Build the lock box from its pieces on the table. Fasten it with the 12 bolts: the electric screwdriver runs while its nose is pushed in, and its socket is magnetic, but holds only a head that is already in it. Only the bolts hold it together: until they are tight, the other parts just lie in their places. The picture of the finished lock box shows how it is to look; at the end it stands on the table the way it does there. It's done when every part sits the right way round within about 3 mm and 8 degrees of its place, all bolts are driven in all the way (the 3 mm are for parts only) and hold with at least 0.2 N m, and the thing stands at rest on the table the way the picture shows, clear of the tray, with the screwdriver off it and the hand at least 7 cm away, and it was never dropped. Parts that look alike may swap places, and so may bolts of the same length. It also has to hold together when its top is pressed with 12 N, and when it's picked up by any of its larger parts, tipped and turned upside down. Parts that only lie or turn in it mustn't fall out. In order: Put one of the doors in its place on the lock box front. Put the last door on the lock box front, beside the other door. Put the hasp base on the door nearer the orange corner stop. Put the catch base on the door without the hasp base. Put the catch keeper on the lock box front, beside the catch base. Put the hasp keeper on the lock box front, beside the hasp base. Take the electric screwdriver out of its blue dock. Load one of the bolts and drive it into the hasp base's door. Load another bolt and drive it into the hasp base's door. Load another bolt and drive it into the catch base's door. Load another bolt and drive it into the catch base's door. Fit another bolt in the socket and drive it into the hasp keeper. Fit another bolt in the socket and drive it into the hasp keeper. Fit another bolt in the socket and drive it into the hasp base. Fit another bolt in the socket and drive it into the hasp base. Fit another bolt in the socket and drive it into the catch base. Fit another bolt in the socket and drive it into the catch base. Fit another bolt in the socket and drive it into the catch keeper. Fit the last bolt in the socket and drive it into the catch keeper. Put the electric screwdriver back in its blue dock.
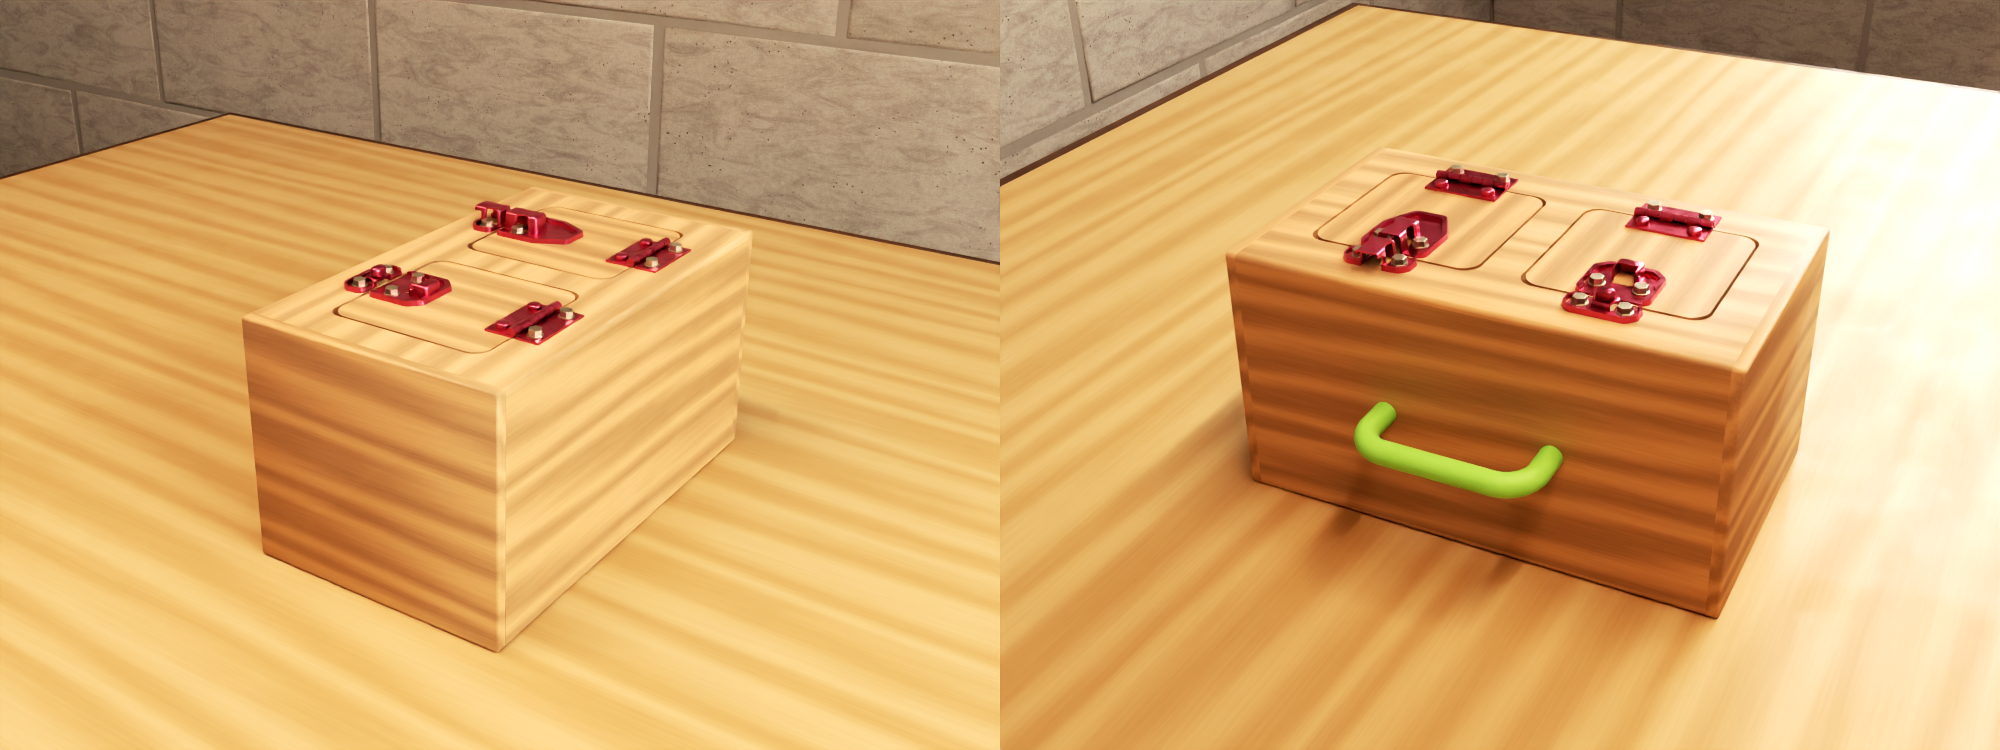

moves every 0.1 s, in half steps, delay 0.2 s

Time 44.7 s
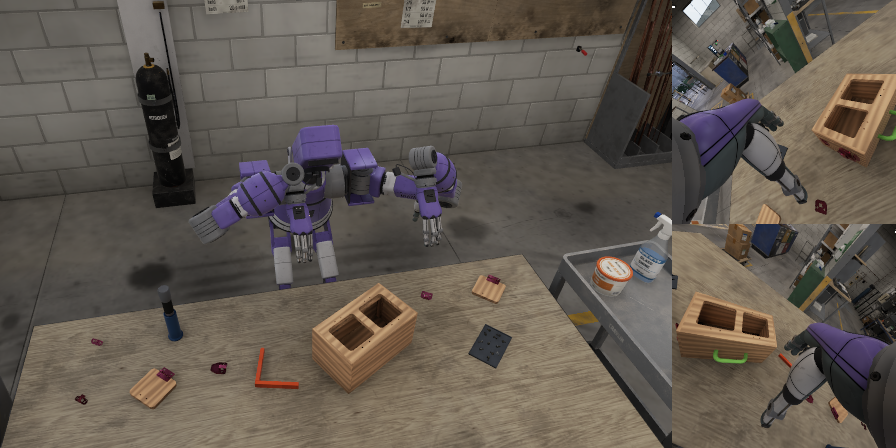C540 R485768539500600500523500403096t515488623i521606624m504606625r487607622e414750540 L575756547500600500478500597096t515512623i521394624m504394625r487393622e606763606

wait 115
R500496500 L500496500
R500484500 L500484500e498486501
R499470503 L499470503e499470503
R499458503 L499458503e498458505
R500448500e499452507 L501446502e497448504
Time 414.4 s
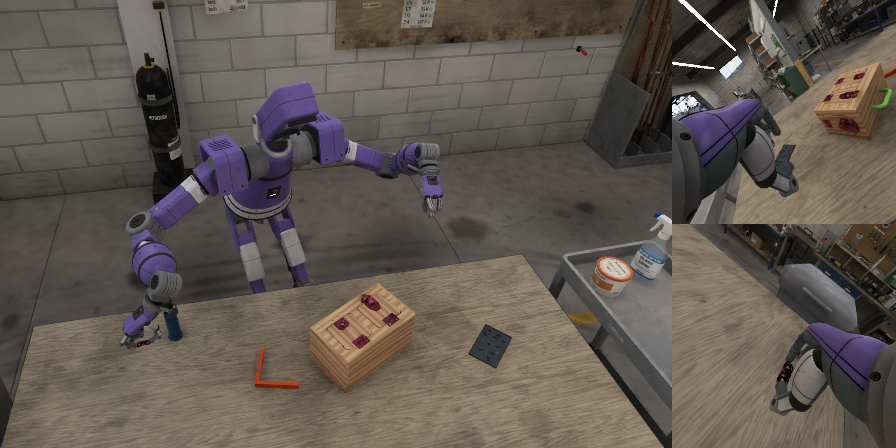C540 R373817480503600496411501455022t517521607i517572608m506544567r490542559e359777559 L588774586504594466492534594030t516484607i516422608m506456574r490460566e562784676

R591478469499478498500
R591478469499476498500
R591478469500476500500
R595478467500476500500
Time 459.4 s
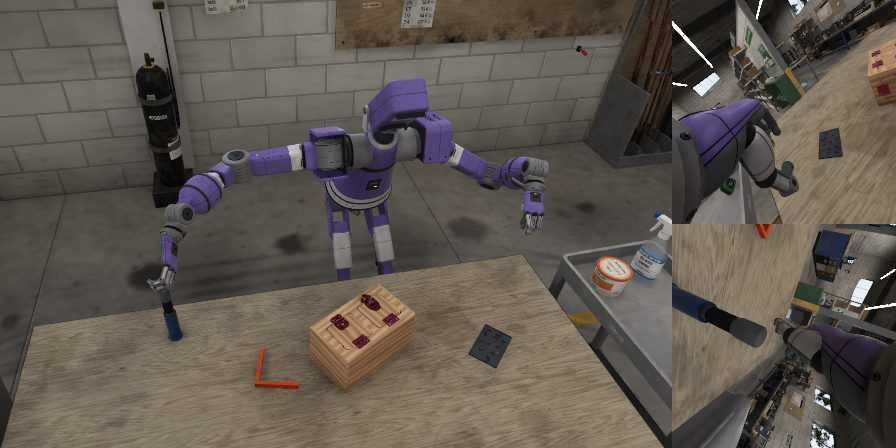C540 R370776510425539447563517424000t564596580i523581605m505584611r487578606e425748617 L665774567495594466516534593030t516484607i516422608m506456574r490460566e662783661

R500480500
hold
hold
R500500500
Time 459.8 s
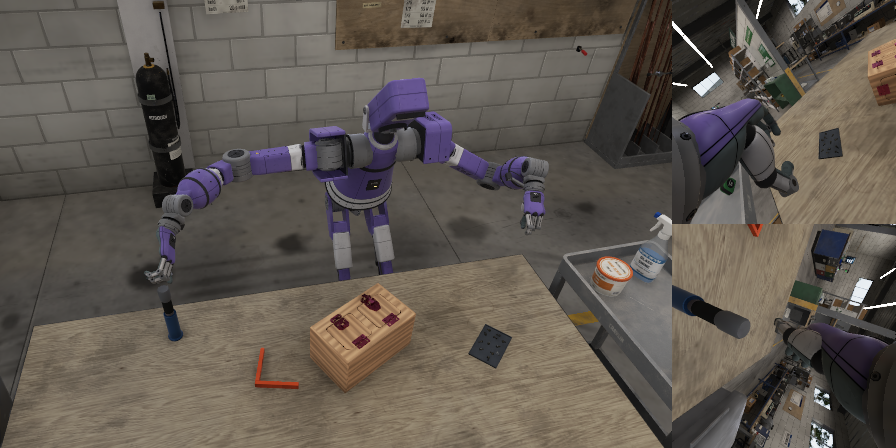C540 R369770510425540447563517424000t564596580i523581605m505584611r487578606e425748617 L665774567495594466516534593030t516484607i516422608m506456574r490460566e662783661

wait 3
R499498498
R501494497498498501500
R504486494499498503500
R505480491500498504500e500488496
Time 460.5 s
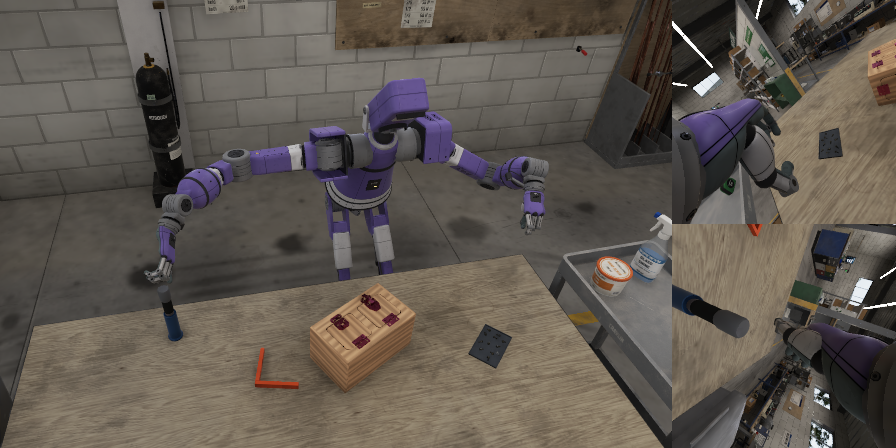C540 R369770509425539447563517424000t564596580i523581605m505584611r487578606e425748617 L665774567495594466516534593030t516484607i516422608m506456574r490460566e662783661

R508474488500496504500
R508468485498496505500
R511464482497496508500
R516460477497496508500e503484488
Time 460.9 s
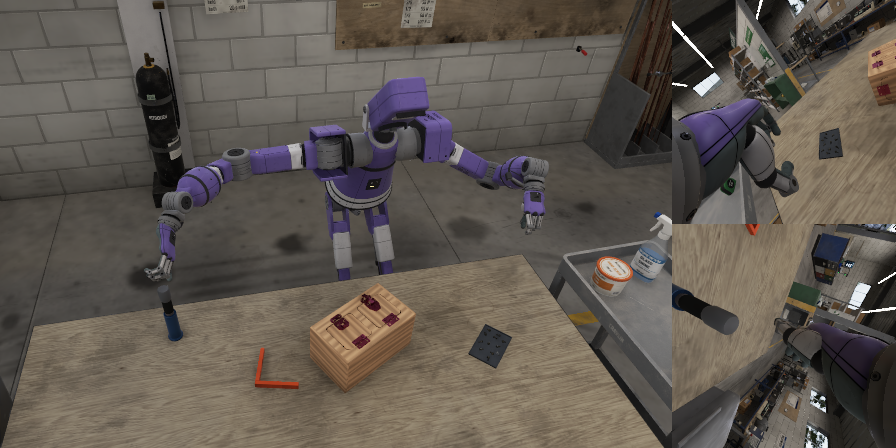C540 R371764507425536444564518425000t564596580i523581605m505584611r487578606e425746615 L665774567495594466516534593030t516484607i516422608m506456574r490460566e662782661

R519458475499494507500 Le502502499
R524456471498492510500e505482482
R528458469498492510500 Le504504498
R533454467497492508500e506482480
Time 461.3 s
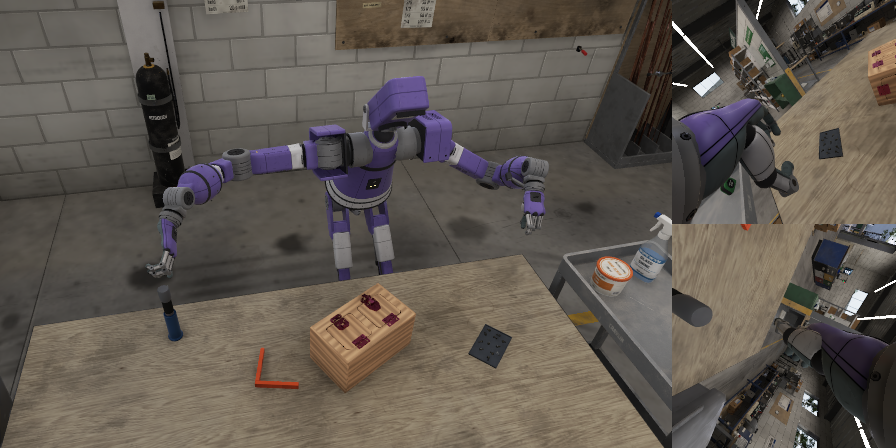C540 R375755501426530441566522428000t564596580i523581605m505584611r487578606e426743612 L665774567495594466515534593030t516484607i516422608m506456574r490460566e661782661

R534464469499492507500 Le504506498
R539460464496492506500e507484477
R539476466498492505500 Le504506498
R541474465497490504500
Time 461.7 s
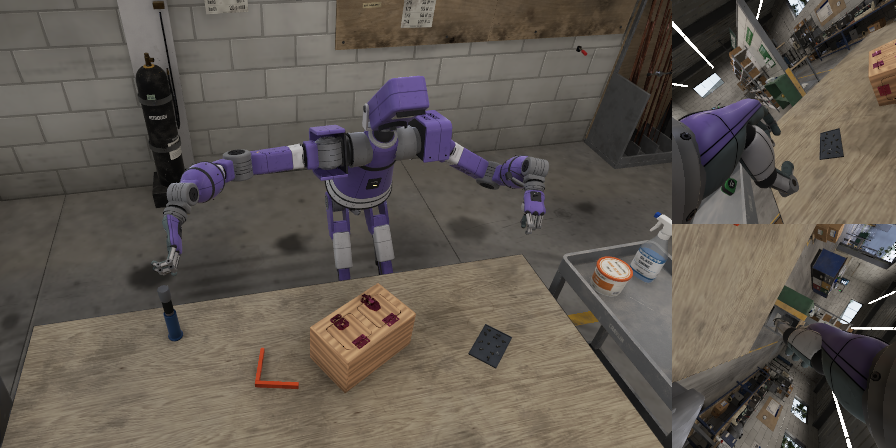C540 R383746494428525436569524432000t564596580i523581605m505584611r487578606e427742607 L665774567495594467516534593030t516484607i516422608m506456574r490460566e662783661

R538488469499492503500
R537488470498492501500e509506476
R534500473500492500500e509518476 Le500500500
R526506481499494498500e509524481
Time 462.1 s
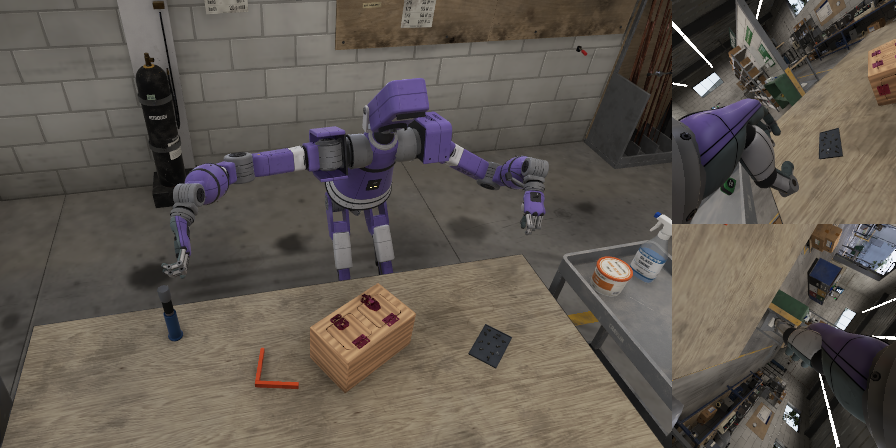C540 R392742487432523431573525436000t564596580i523581605m505584611r487578606e429741602 L666774567495594466516534593030t516484607i516422608m506456574r490460566e663783661

R525522482501496497500e509530481 Le495494503
R519530484502496495500e509540482
R507546492500500491500e508550485
R496566500504502489500e507562490
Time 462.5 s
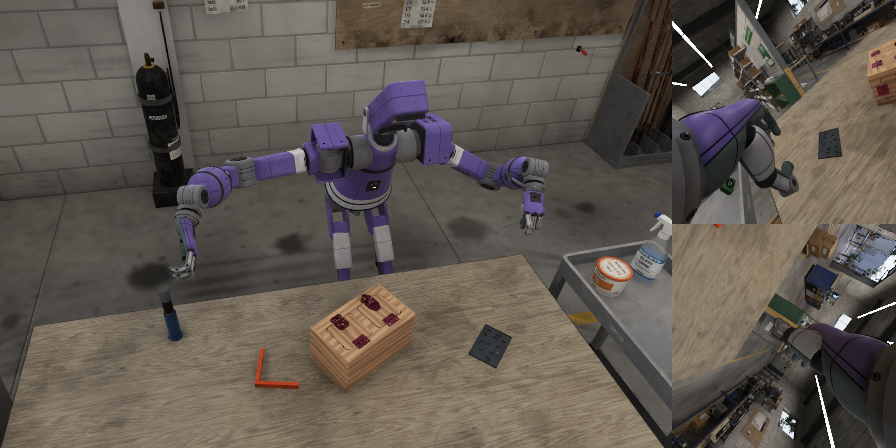C540 R396740484434523428575524439000t564596580i523581605m505584611r487578606e430743599 L666773567495594466516535593030t516484607i516422608m506456574r490460566e663782661

R476558515501506488500e504556500
R473556522504506489500e503550505
R466532527501508493500e501530511
R469544528503508492500
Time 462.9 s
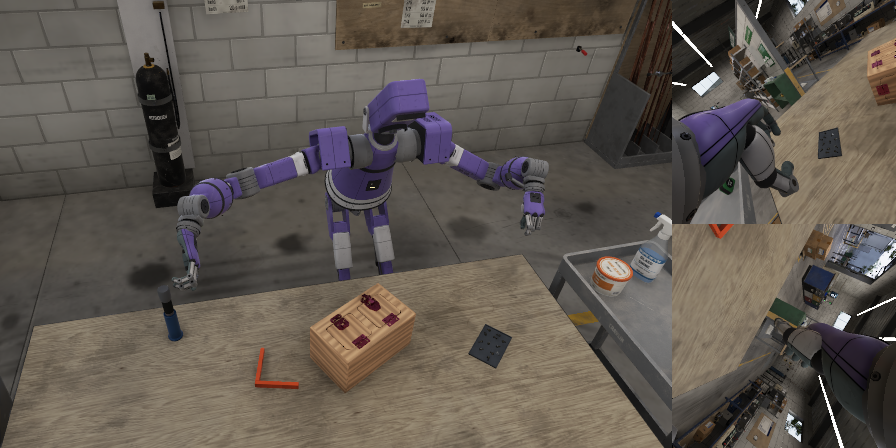C540 R393751485434528430575520437000t564596580i523581605m505584611r487578606e431753598 L665773567495594466516534593030t516484607i516422608m506456574r490460566e662782661

R460532532501510493500
R459540535504512494500
R457532540504512494500
R458532542504510494500
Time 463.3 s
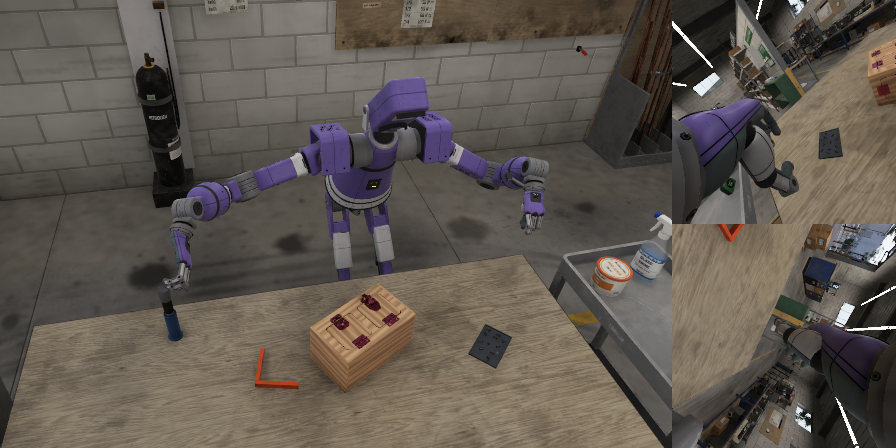C540 R385760492431533435572517433000t564596580i523581605m505584611r487578606e431759601 L665774567495594466516534593030t516484607i516422608m506456574r490460566e662783661

R459528541503510496500
R461526540503512496500
R465522538503510496500
R468518535504510498500e495508518
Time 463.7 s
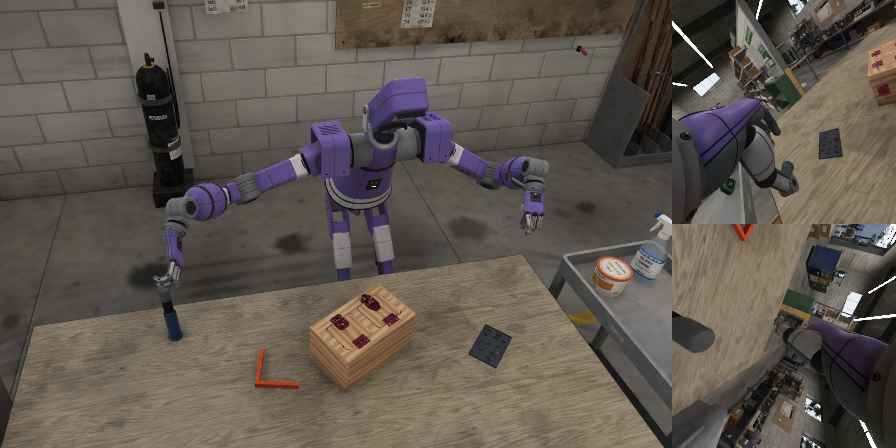C540 R376767502428537441567516428000t564596580i523581605m505584611r487578606e431764605 L665774567495594466516534593030t516484607i516422608m506456574r490460566e662783661

R472514531502508499500
R478508524502506499500
R485508516502504499500
R491504509
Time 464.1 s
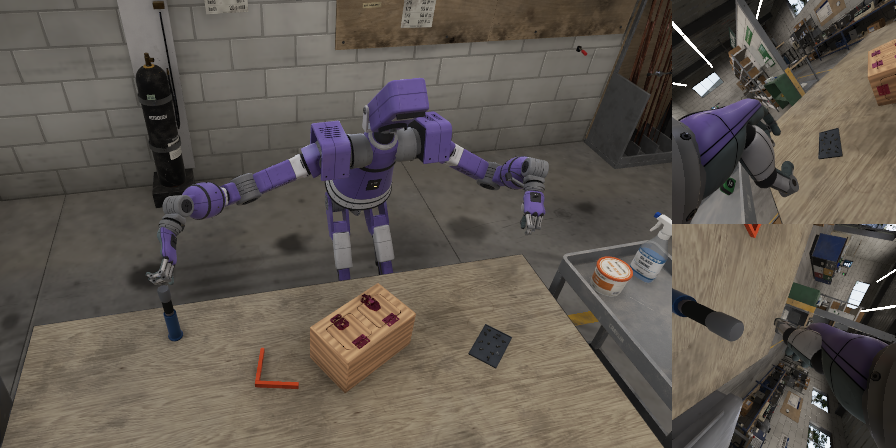C540 R370770509426539446564516425000t564596580i523581605m505584611r487578606e431766608 L665774567495594466516534593030t516484607i516422608m506456574r490460566e662783661

R497502504500502500500
hold
R500500500
hold
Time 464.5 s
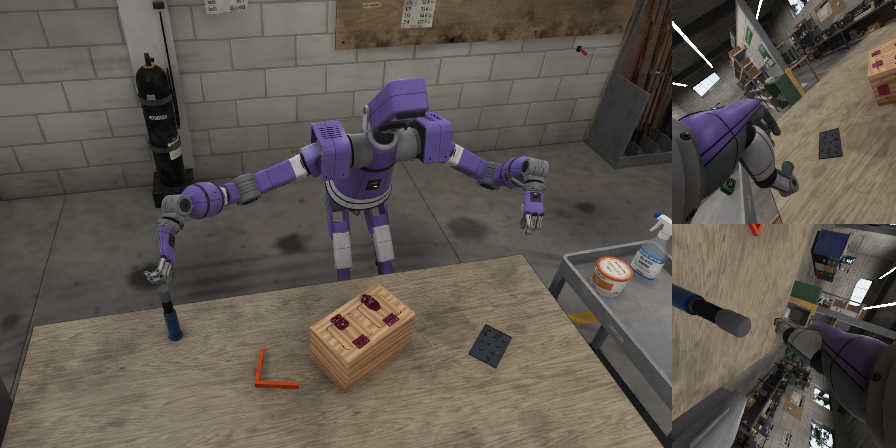C540 R369771510425539447562517424000t564596580i523581605m505584611r487578606e431767608 L665774567495594466516534593030t516484607i516422608m506456574r490460566e662783661

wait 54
R500506500
R500516500
R500534500
R499548498
R499554498
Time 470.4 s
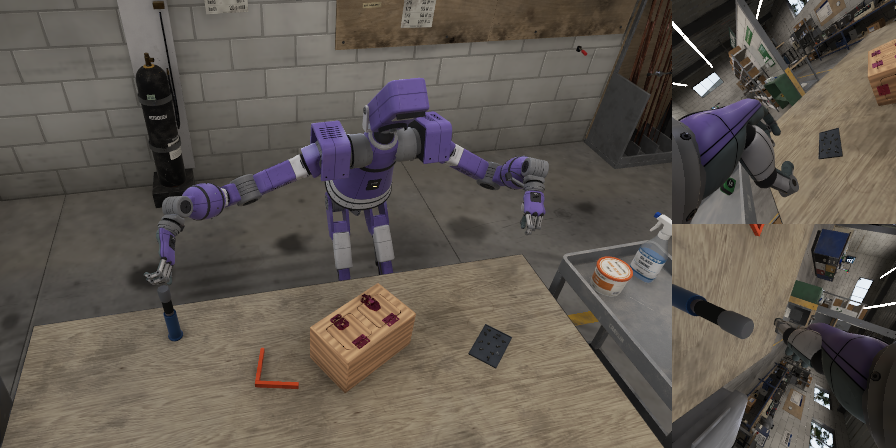C540 R369774510425539447562517424000t564596580i523581605m505584611r487578606e431769609 L665774567495594466516534593030t516484607i516422608m506456574r490460566e662783661

R499554498
R501544497
R502530499
R500516500
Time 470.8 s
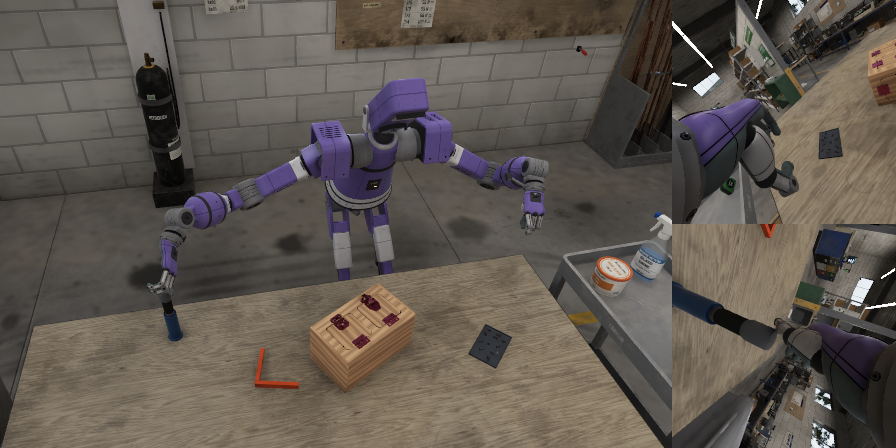C540 R369785509425539447562516424000t564596579i523581605m505584611r487578606e433773609 L665774567495594466516534593030t516484607i516422608m506456574r490460566e662783661

hold
hold
hold
hold
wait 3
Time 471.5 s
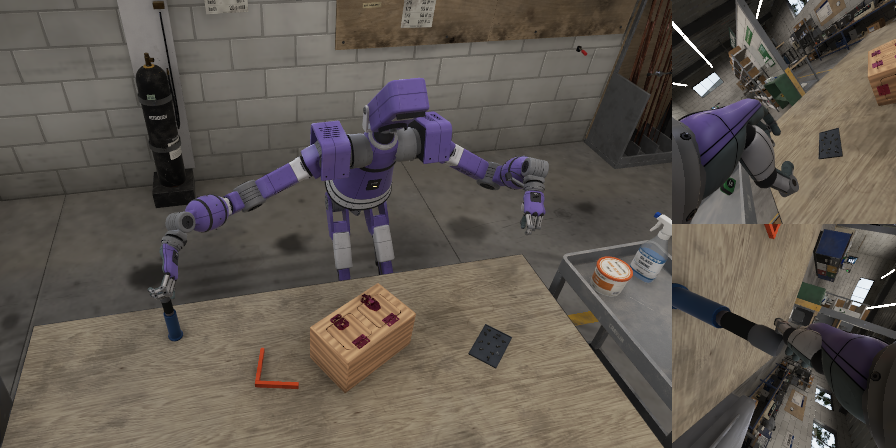C540 R369787509425539447562517424000t564596579i523581605m505584611r487578606e433774609 L665774567495594466516534593030t516484607i516422608m506456574r490460566e662783661

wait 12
R500502500
R502504499
R502508499
R500510500
R500512500
R500512500
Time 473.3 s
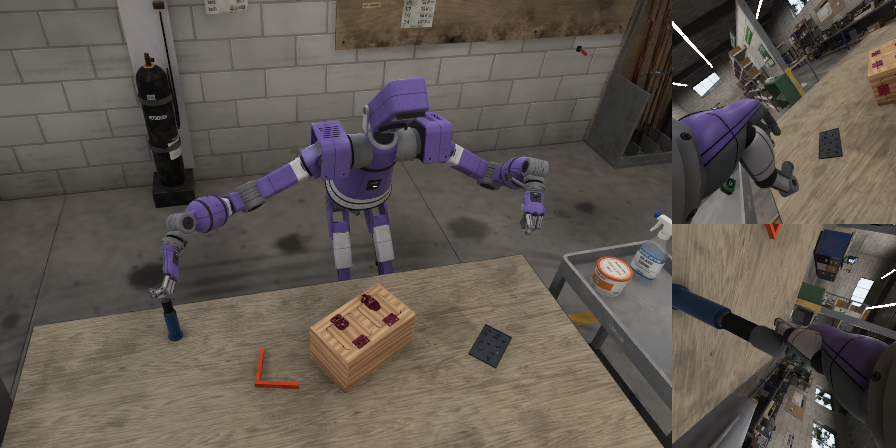C540 R369789509425539447562517424000t564596579i523581605m505584611r487578606e434775609 L665774567495594466516534593030t516484607i516422608m506456574r490460566e662783661

R500510500
R500510500
R500510500
R499512498
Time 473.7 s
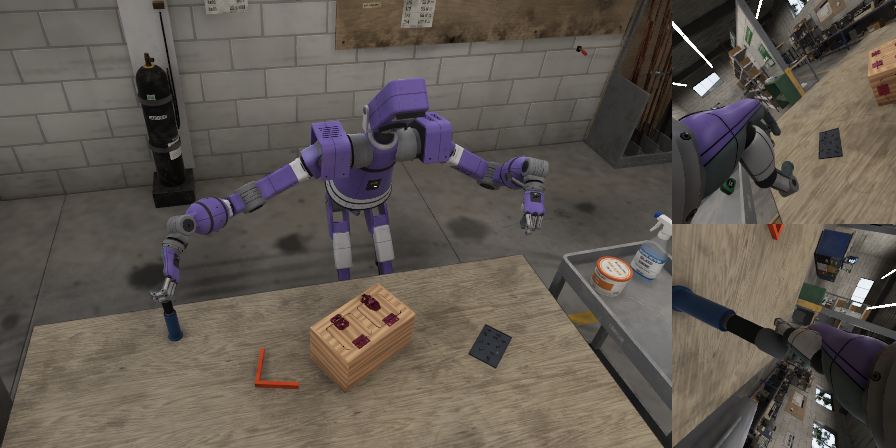C540 R369791509425539447562517424000t564596579i523581605m505584611r487578606e434776609 L665774567495594466516534593030t516484607i516422608m506456574r490460566e662783661

R499512498
R500512500
R500510500
R500510500
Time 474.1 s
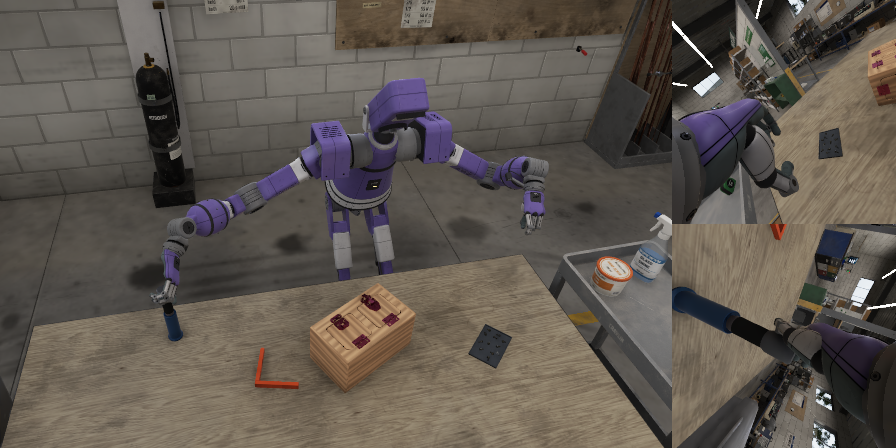C540 R369793509425539447562517424000t564596579i523581605m505584611r487578606e435777608 L665774567495594466516534593030t516484607i516422608m506456574r490460566e662783661

R500510500
R500508500t500501500
R500504500
hold
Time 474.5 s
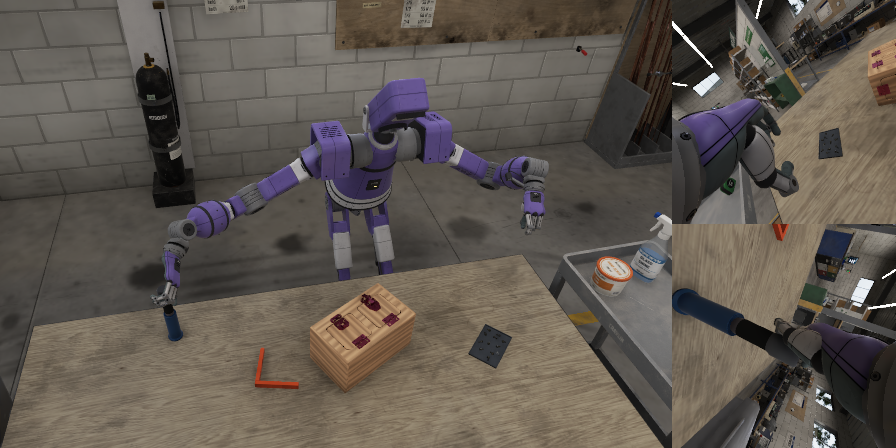C540 R369795509425540447562517424000t564596580i523581605m505584611r487578606e435777608 L665774567495594466516534593030t516484607i516422608m506456574r490460566e662783661

Rt500499500
Rt500499500
hold
hold
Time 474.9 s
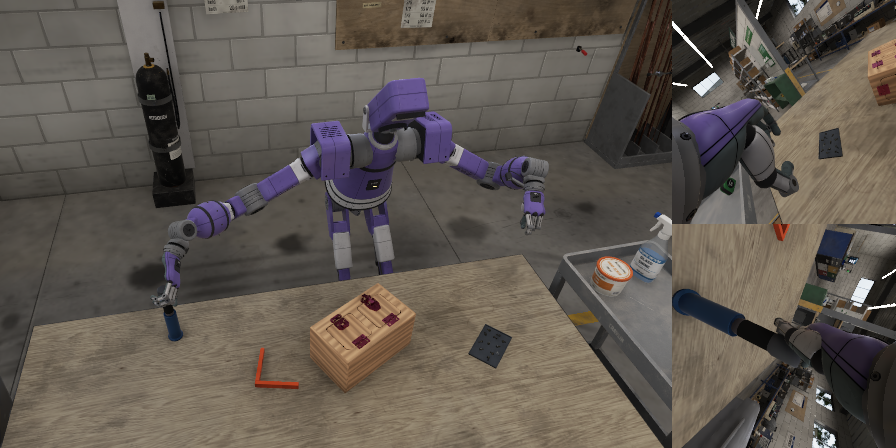C540 R369796509425539447562517424000t564596579i523581605m505584611r487578606e435777608 L665774567495594466516534593030t516484607i516422608m506456574r490460566e662783661

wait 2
R500504500
R500510500
R500518500
R500526500
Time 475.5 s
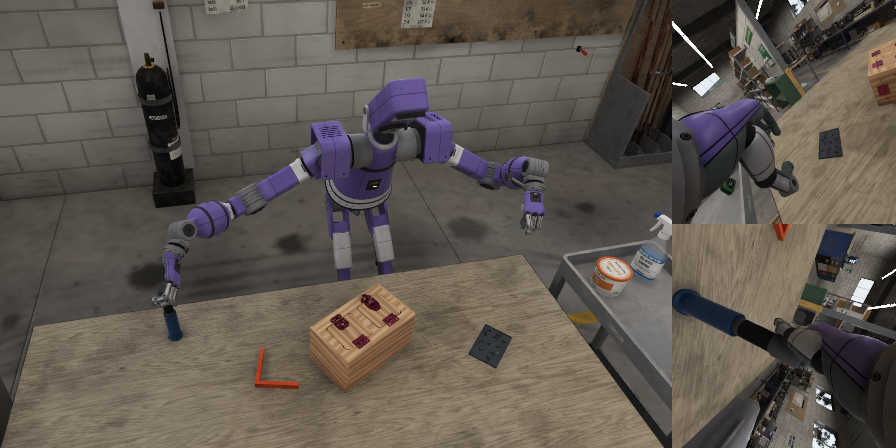C540 R369796509425539447562517424000t564595579i523581605m505584611r487578606e435778608 L665774567495594466516534593030t516484607i516422608m506456574r490460566e662783661

R500532500
R500538500
R500538500
R501536502
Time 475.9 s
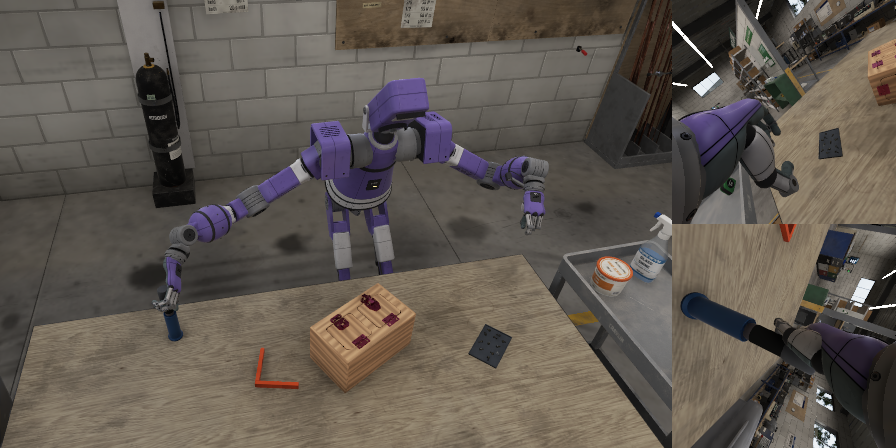C540 R369803509425540447562516424000t564595579i523581605m505584611r487578606e437780607 L665774567495594466516534593030t516484607i516422608m506456574r490460566e662783661

R500528504
R499522507
R495510509
R494504511
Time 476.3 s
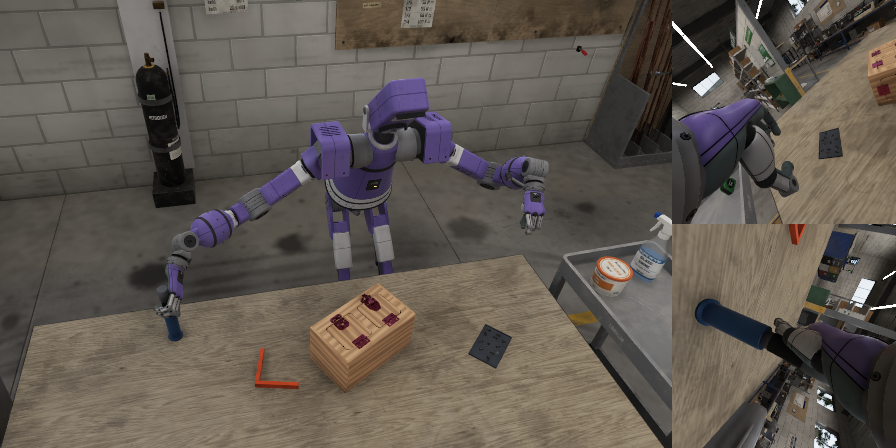C540 R369809510425539447562516424000t564595579i523581605m505584611r487578606e438782607 L665774567495594466516534593030t516484607i516422608m506456574r490460566e662783661

R496500511t500501500
R497498508t500500501
R498498505t501500501
Rt501499501
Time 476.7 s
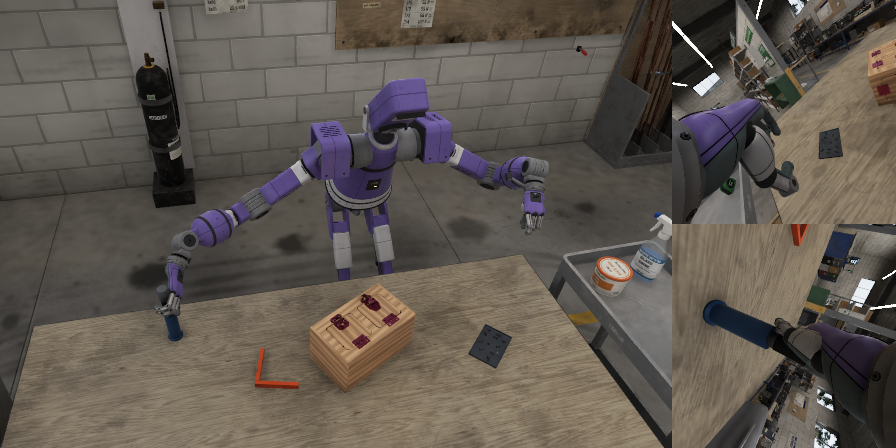C540 R368810512425540447562516424000t564597579i523581605m505584611r487578606e438783608 L665774567495594466516534593030t516484607i516422608m506456574r490460566e662783661

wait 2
Ri500499500
R498500501500500500500t501498501i500496499m500496499r500497498
Rt501499501i500487493m500486492r500487492
Ri500499500m500486492r500487492
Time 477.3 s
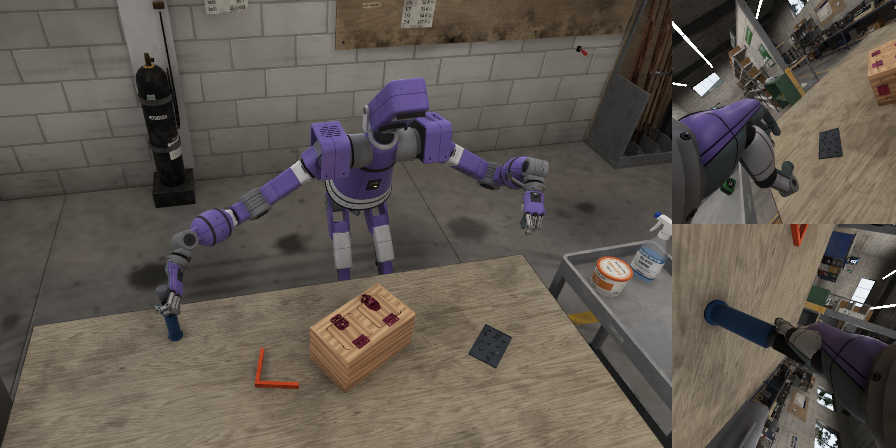C540 R368809512425540447562516424000t564597579i523581605m505584611r487578606e438783609 L665774567495594466516534593030t516484607i516422608m506456574r490460566e662783661

Ri500502501m500487491r501487492
Rm500489490r501489490
Rm500490490r501490490
Rm500491489r500501501
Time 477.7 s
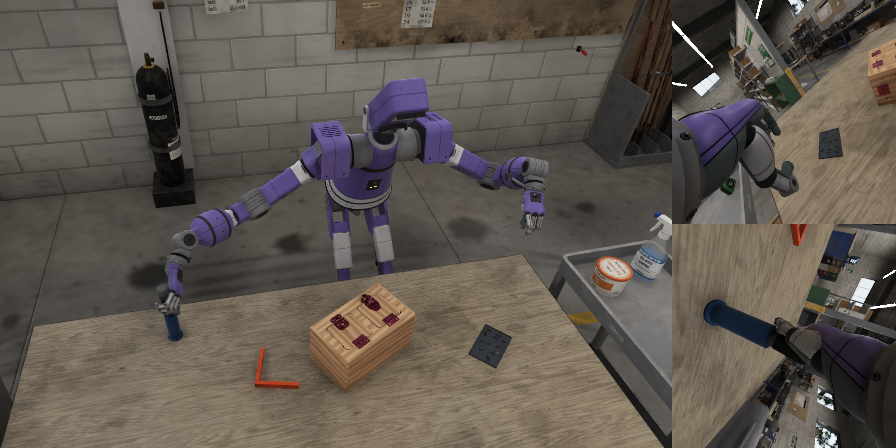C540 R368809512425540447562516423000t564597579i523579605m505568601r488563596e438783609 L665774567495594466516534593030t516484607i516422608m506456574r490460566e662783661

Ri500494496m500498498r500499498
Ri500493495m501498497r499498498
Ri500492495m501497496
Ri500492496r500497496
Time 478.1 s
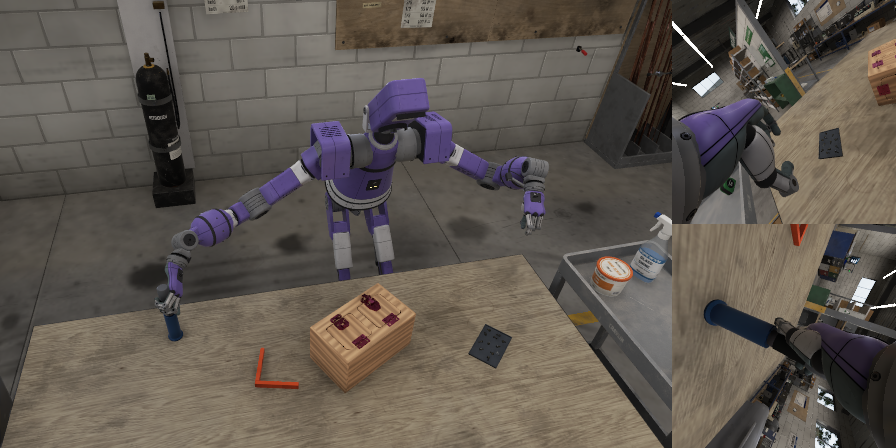C540 R368809512425540447562516423000t564597579i523577603m504560595r488559592e438783608 L665774567495594466516534593030t516484607i516422608m506456574r490460566e662783661

Ri500491495m500496494r500496495
Rm500496494
Ri499493495r500497496
Rm500497495r501498496
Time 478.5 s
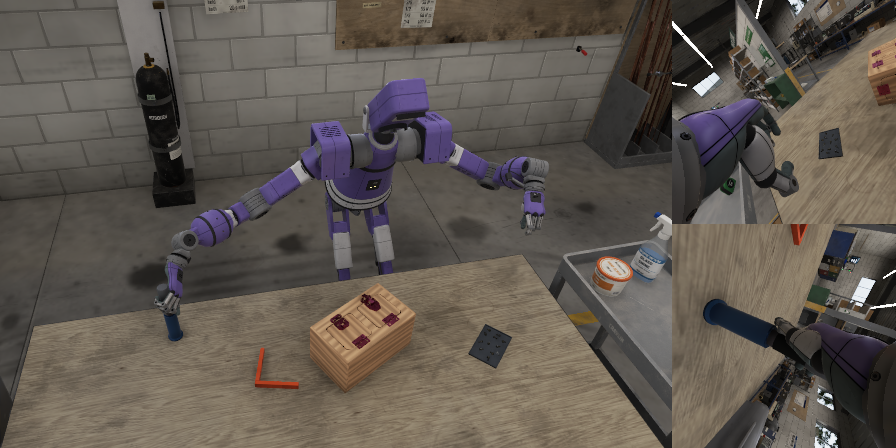C540 R368809512425539447562516423000t564597579i523572601m506557592r487554588e438783608 L665774566495594466516534593030t516484607i516422608m506456574r490460566e662783661

Ri500494496m500497495r501498496
Rm500497495r501498496
Ri500494496m500497495r500498496
Rm500497495r500498496
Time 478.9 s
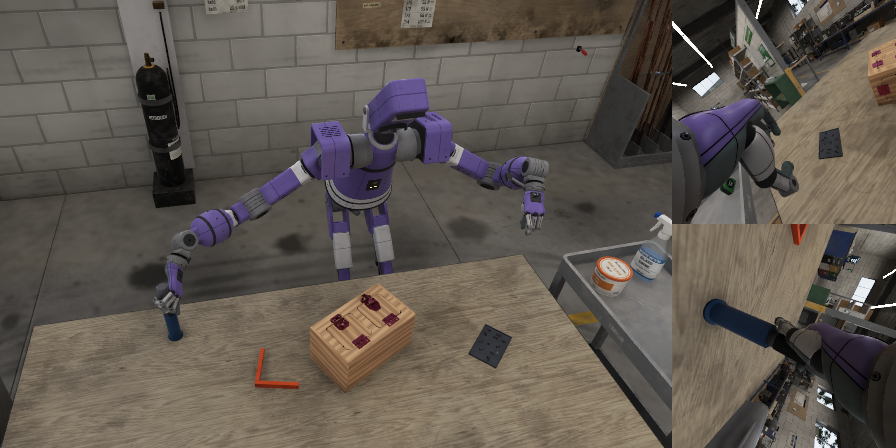C540 R368809512425539447562516423000t564597578i522569600m505554591r488552587e438783608 L665774566495594466516534593030t516484607i516422608m506456574r490460566e662783661

R501500502i500494496m500497495r500498496
R501496502m500497495r500498496
R500490504m500497495r500498496
R500482504i499495496m500497495r500498496
